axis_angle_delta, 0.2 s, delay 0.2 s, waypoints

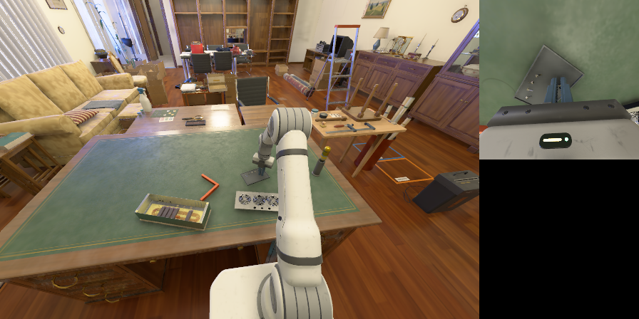R 638 -66 24, -6 4 -100, -52 -85 0, 6. Base. Camera 7 140 709, 74 -9 -66, -12 -99 0

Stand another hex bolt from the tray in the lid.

position: -0.6 0.8 1.2; rotation: 0.08 0.25 -0.97 18.4; gripper: 0.6
base: 0.0 0.0 0.0
